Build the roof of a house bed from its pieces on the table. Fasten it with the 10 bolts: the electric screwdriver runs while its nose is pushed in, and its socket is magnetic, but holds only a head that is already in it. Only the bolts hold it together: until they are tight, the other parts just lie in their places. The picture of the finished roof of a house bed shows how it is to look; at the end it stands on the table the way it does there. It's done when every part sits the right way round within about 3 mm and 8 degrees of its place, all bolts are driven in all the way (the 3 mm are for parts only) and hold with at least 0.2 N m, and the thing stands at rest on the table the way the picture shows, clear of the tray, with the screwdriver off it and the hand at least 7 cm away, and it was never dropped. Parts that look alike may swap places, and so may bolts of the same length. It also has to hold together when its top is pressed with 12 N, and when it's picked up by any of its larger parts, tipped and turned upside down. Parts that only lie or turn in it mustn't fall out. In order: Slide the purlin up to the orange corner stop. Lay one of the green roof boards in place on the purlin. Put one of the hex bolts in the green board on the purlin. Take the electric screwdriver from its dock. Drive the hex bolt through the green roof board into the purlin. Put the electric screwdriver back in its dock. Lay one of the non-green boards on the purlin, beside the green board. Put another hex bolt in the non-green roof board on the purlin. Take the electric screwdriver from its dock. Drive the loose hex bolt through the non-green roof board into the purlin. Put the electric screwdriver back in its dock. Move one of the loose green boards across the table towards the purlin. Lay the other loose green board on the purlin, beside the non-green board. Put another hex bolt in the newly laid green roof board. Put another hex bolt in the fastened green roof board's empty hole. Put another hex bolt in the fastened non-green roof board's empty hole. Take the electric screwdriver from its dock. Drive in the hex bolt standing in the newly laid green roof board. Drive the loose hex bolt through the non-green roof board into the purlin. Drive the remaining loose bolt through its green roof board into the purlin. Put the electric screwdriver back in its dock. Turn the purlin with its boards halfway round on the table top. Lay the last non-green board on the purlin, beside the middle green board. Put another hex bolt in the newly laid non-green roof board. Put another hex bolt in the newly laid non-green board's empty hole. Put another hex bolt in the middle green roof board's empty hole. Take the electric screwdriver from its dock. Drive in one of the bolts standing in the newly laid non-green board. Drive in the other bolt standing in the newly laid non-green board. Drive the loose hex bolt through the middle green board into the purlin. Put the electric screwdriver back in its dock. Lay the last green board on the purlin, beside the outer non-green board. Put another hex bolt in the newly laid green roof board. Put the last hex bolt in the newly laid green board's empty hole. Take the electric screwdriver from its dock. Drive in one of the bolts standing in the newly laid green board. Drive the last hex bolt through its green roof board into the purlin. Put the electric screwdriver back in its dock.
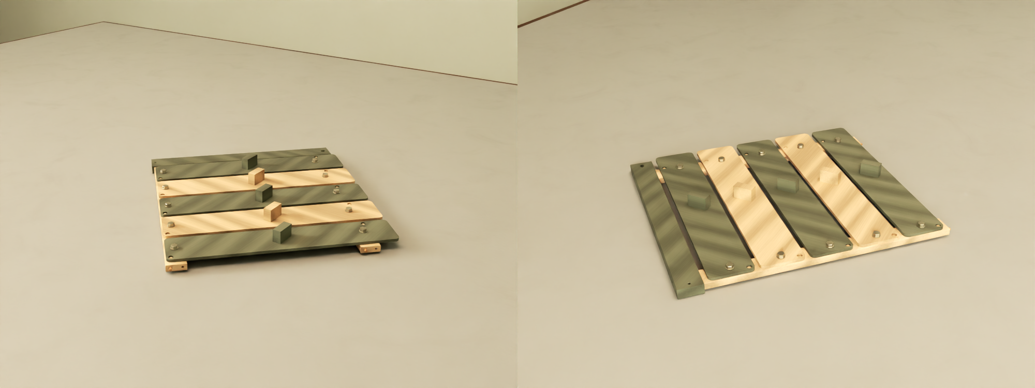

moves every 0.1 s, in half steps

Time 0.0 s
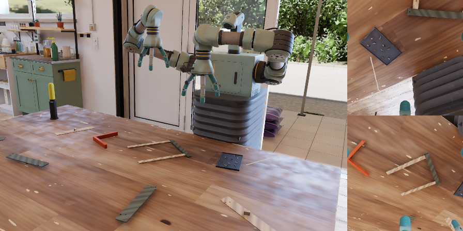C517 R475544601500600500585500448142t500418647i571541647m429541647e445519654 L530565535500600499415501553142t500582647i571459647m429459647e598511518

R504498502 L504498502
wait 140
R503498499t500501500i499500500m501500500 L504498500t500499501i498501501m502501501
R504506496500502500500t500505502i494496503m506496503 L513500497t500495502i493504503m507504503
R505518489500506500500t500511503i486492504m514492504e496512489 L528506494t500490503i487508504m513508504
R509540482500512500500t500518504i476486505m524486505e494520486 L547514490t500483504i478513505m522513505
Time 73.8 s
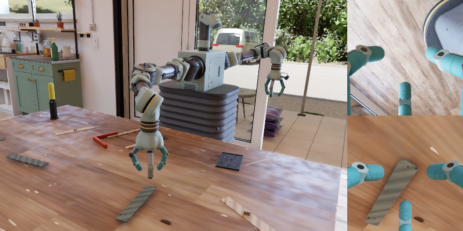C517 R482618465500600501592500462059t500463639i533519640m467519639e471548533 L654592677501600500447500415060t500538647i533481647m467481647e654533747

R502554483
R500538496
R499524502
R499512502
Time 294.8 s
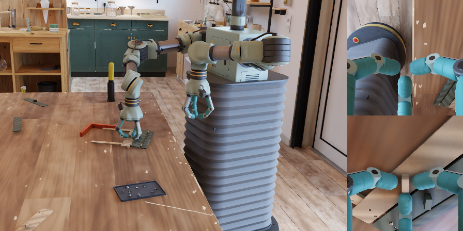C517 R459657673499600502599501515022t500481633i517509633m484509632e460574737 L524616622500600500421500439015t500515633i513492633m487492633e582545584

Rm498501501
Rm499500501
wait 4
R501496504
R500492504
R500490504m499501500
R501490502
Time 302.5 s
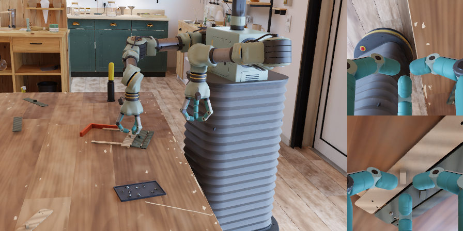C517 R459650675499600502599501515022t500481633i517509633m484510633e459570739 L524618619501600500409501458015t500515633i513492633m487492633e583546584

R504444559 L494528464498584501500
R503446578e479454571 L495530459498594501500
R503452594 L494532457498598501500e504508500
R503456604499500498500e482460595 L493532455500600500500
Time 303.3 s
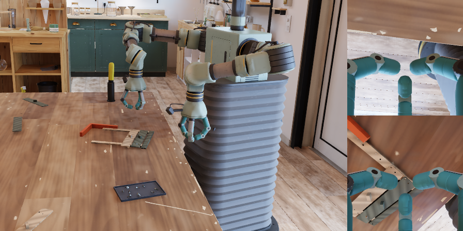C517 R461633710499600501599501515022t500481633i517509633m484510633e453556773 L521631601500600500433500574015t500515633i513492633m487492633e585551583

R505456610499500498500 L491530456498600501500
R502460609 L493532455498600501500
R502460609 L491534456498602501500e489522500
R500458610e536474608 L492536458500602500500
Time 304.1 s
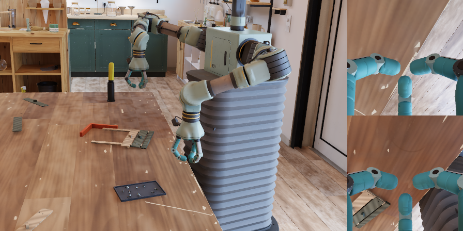C517 R461619748500600500599500515022t500481633i517509633m484510633e466547815 L517644584500600500548500588015t500515633i513492633m487492633e582557582

R500476549 L498514479498546501500
R503486529 L500508489500528500500
R503492512500500500500
R501496504
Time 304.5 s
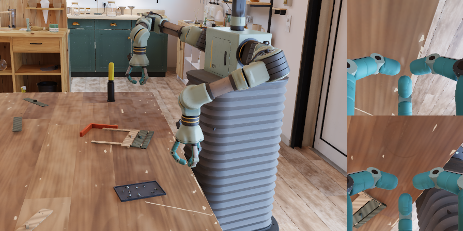C517 R461616753500600500599500515022t500481633i517509633m484510633e470547822 L517646582500600500562500578015t500515633i513492633m487492633e581557582

hold
hold
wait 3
B501504497
B505515487
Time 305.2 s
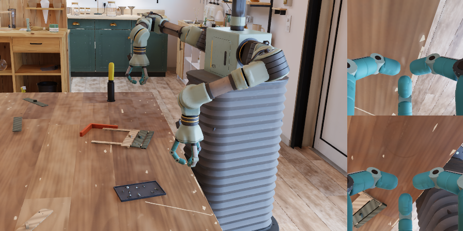C517 R461616754500600500599500514022t500481633i517509633m484510633e471547822 L516646582500600500562500578015t500515633i513492633m487492633e580557582

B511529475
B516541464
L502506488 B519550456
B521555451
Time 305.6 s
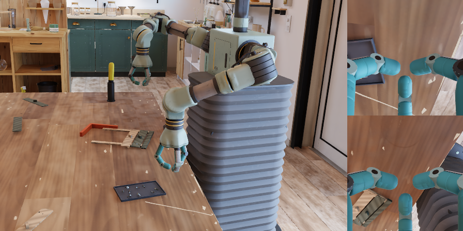C517 R466616746500600500600500503022t500481633i517509633m484510633e481547814 L501646569500600500571500571015t500515633i513492633m487492633e567558565

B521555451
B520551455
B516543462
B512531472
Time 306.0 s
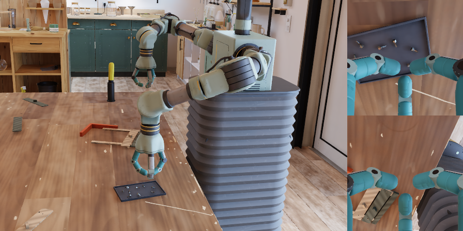C517 R470616737500600501600500490022t500481633i517509633m484510633e495547803 L483647558500600501579500561015t500515633i513492633m487492633e547557545

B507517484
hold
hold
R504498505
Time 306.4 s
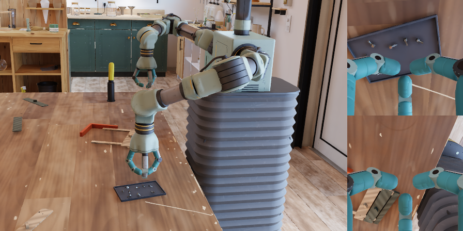C517 R471616738500600500599500488022t500481633i517509633m484510633e498547802 L480646558500600500580500560015t500515633i513492633m487492633e542557541

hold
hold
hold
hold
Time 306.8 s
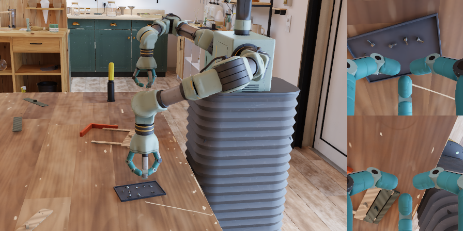C517 R471616737500600500599500489022t500481633i517509633m484510633e498547801 L480646557500600500580500560015t500515633i513492633m487492633e542557541

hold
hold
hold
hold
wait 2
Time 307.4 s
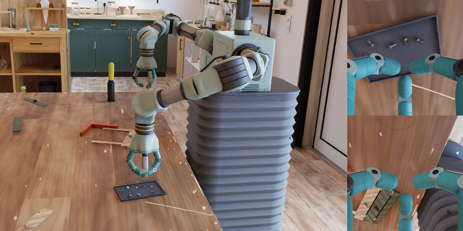C517 R471616737500600500599500489022t500481633i517509633m484510633e498547801 L480646557500600500580500560015t500515633i513492633m487492633e542557541

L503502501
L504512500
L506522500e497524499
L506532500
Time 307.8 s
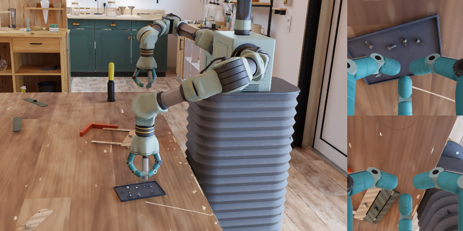C517 R471616737500600500599500489022t500481633i517509633m484510633e498547801 L480648557500600500580500560015t500515633i513492633m487492633e542559541

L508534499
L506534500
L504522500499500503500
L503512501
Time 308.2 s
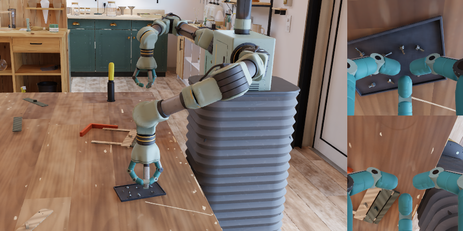C517 R471616737500600500599500489022t500481633i517509633m484510633e498547801 L481655557500600500580500560015t500515633i513492633m487492633e541563541

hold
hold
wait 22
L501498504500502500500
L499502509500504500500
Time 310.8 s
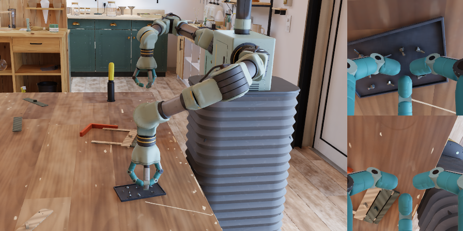C517 R471616737500600500599500489022t500481633i517509633m484510633e498547801 L481656557499600500580501560015t500515633i513492633m487492633e542563541

L498504512500504500500
L499504513500504500500
L498504512500504500500
L500506511500504500500
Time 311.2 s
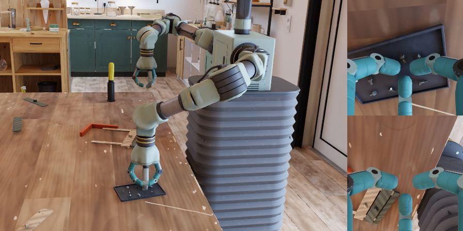C517 R471616737500600500599500489022t500481633i517509633m484510633e498547801 L481657559499600500582500557015t500515633i513492633m487492633e540564541

L501508508
L502506506500502500500
L501506504
hold
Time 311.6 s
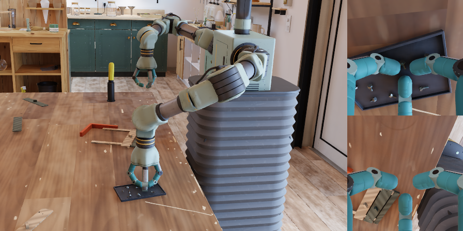C517 R471616737500600500599500489022t500481633i517509633m484510633e498547801 L481659560500600500583500556015t500515633i513492633m487492633e539565542

L502502499
hold
Lt500495500i496503500m504503500
hold
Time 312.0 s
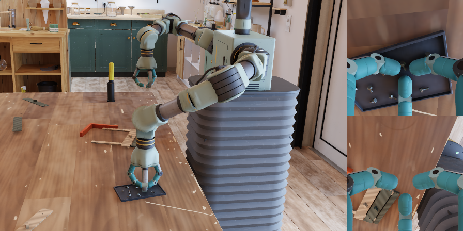C517 R471616737500600500599500489022t500481633i517509633m484510633e498547801 L481659560499600500583500556013t500514633i513493633m488493633e539565542

L503498501t500495500i496502500m504503500
L503494501t500495500i495502500m504502500
L503488501t500495500i496502500m504502500
L501480502t500495500i496503500m504502500
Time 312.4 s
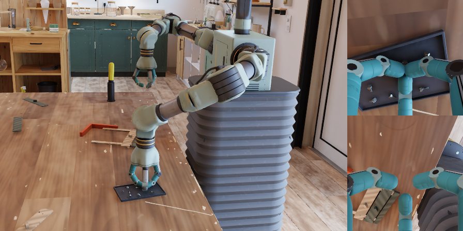C517 R471616737500600500599500489022t500481633i517509633m484510633e498547801 L481658560500600500583500556001t500507633i507495633m492496633e539564542

L501474502t500499499i499501499m502501499
L501470502i498501498m502501498
L501474502i498501497
L501484502t500497499i497502498m503502498
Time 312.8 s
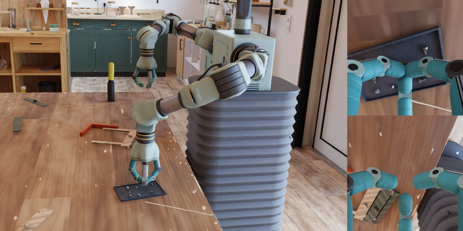C517 R471616737500600500599500489022t500481633i517509633m484510633e498547801 L480654561499600500583501556000t500507633i507496633m493496633e540562541

L503492501t500497499
hold
hold
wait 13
L503492501
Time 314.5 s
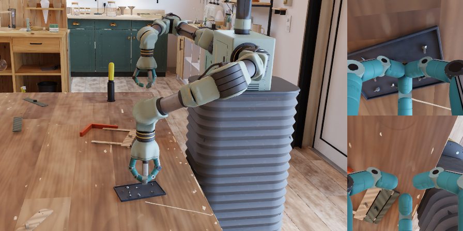C517 R471616737500600500599500489022t500481633i517509633m484510633e498547801 L481653561500600500583500556000t500507633i507496633m493496633e540562541

L501484504
L501474508
L499470520
L498472539500502500500
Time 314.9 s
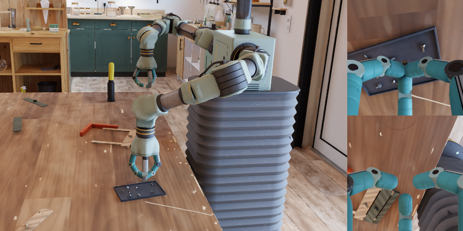C517 R471616737500600500599500489022t500481633i517509633m484510633e498547801 L480650562499600500583500556000t500507633i507496633m493496633e541560541

L496476562500504500500
L495486586500506500500
L494494604500506500500
L493500613500506500500
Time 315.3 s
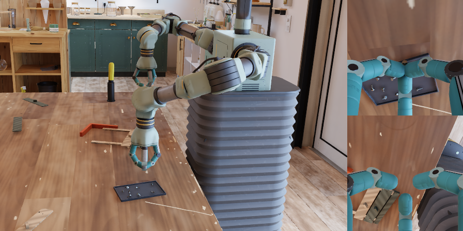C517 R471616737500600500599500489022t500481633i517509633m484510633e498547801 L479647576499600500585500553000t500507633i507496633m493496633e535559544

L489500614500506500500
L489500614500506500500
L489500614500508500500
L491502613502508499500i496502498
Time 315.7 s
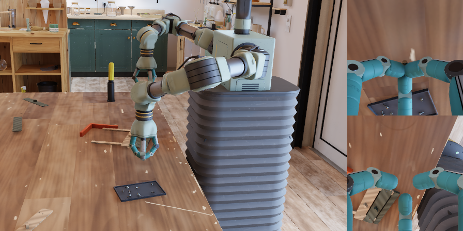C517 R471616737500600500599500489022t500481633i517509633m484510633e497547801 L477648598500600500587501550000t500507633i507496633m493496633e521560552

L493502613502508499500
L493504613501506502500
L492502611501506502500
L492500611501506502500
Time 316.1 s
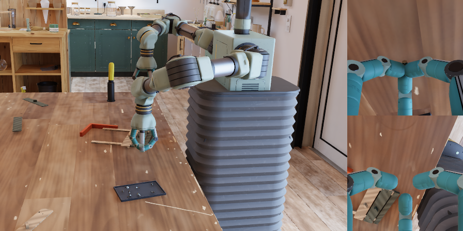C517 R471616737500600500599500489022t500481633i517509633m484510633e498547801 L475649619499600500589501546000t500507633i507496634m493496633e508562564

L494500610502506499500
L492500611500506500500
L492502611500506500500
L494506605501506502500
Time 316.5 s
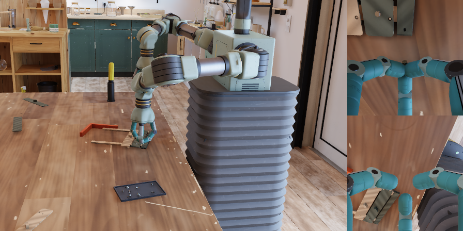C517 R471616737500600500599500489022t500481633i517509633m484510633e498547801 L473649640500600500591501542000t500507633i507496634m493496633e496564580

L496510594503506501500
L499516574503506501500
L501522551
L502524527
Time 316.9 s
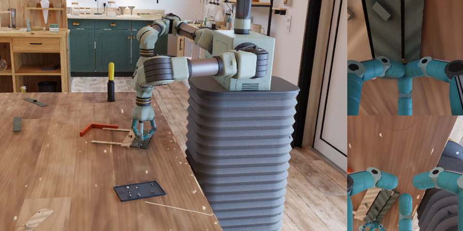C517 R471616738500600500599500489022t500481633i517509633m484510633e498547801 L472652656499600500592500539000t500507633i507496634m493496633e490568593

L502520510
L502512499
L501504497
hold
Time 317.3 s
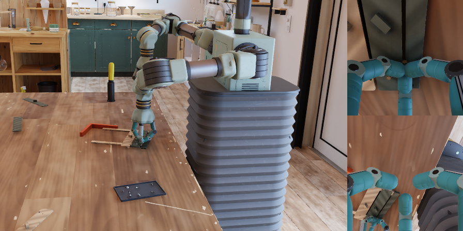C517 R471616737500600500599500489022t500481633i517509633m484510633e497547801 L472656657499600501592500539000t500507633i507496634m493496633e489570594

hold
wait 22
L502498499498500501500
L501502497
L501504497
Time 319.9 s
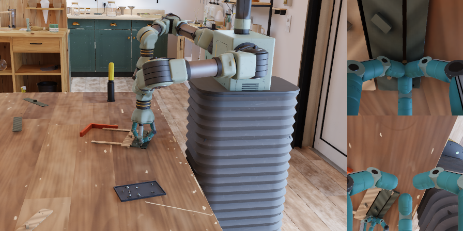C517 R471616738500600500599500489022t500481633i517509633m484510633e498547801 L472656657499600500592501539000t500507633i507496634m493496633e489570595

L501504497
L501502497
L501502497
Lt500499499i498501499m501501499
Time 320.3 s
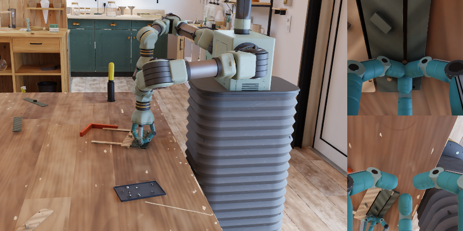C517 R471616737500600500599500489022t500481633i517509633m484510633e498547801 L472657657499600500592501539000t500507633i507496634m493496633e489571595

Lt500501500i501500500m499500500
L502498499t500502500i502499500m498499500
Lt500503500i503498500m497498500
Lm499499500
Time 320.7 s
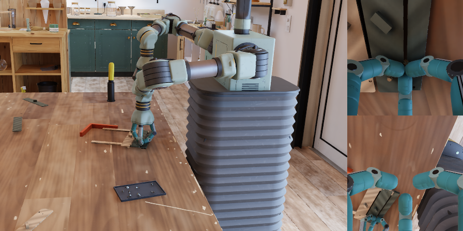C517 R471616737500600500599500489022t500481633i517509633m484510633e498547801 L472657657499600500592501539004t500510633i509495633m491494633e489571595

hold
hold
L504498499i501499500
hold
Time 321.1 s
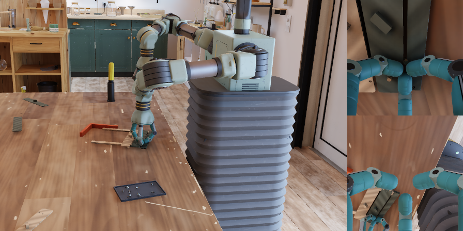C517 R471616737500600500599500489022t500481633i517509633m484510633e498547801 L472657657499600500592501539006t500510633i510494633m491494633e489571595

L506498498
hold
L506498498
hold
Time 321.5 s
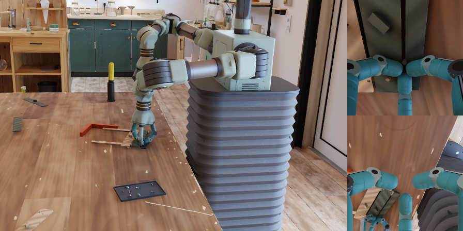C517 R471616737500600500599500489022t500481633i517509633m484510633e498547801 L472657657499600500592501539006t500510633i510493633m491494633e489571595

L504498499t500501500m499500500
Lt500504500i503499500m497499500
hold
Lt500502499m498499499
